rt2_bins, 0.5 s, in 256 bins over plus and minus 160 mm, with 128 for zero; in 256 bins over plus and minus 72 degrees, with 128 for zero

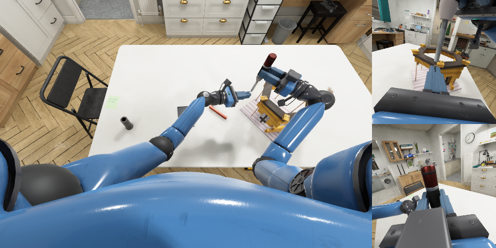R 549 -318 374, 63 77 1, 77 -63 0, 30. L 549 -305 217, 18 -98 -10, -98 -18 0, 2. Base. Head 0 64. Camera 93 0 826, 44 0 -90, 0 -100 0

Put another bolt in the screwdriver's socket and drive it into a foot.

0 128 128 128 128 128 128 255 128 128 134 128 128 128 255 128 128 128 128 128
